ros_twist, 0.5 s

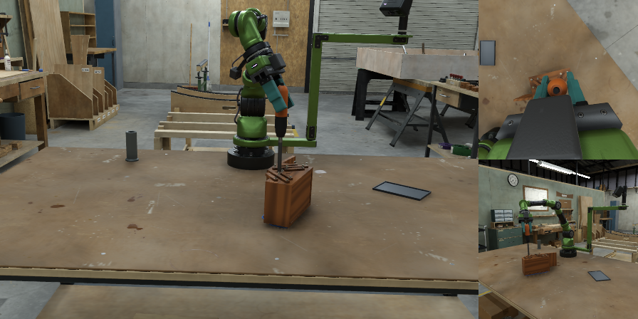R 533 65 298, 25 47 -84, 89 -46 1, 34. Camera 1688 -30 473, -97 -1 -26, -1 100 3

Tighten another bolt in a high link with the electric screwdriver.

twist: {linear: {x: 0.000, y: -0.003, z: -0.004}, angular: {x: 0.00, y: 0.00, z: 0.00}}
gripper: {position: 0.000}
